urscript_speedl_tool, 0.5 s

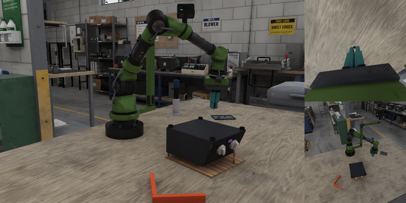R 271 250 1150, -5 100 6, -100 -4 -5, 6. Camera 378, 0 20 98, 100 0 0

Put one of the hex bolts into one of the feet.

speedl(in_tool([0.190, 0.125, -0.053, 0.04, 0.64, 0.12]), a=5)
rq_move(242)
